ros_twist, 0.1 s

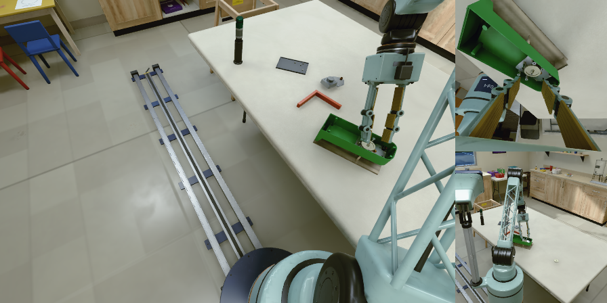R 496 -253 117, -63 -3 -77, 5 -100 0, 56. Base. Head 2 57. Camera 50 213 663, 55 2 -84, 4 -100 0

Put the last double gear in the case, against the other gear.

twist: {linear: {x: -0.048, y: -0.032, z: 0.047}, angular: {x: 0.00, y: 0.00, z: 0.00}}
gripper: {position: 0.056}
cmd_vel: {linear: {x: 0.000, y: 0.000}, angular: {z: 0.00}}
head: {pan: 0.00, tilt: 0.00}
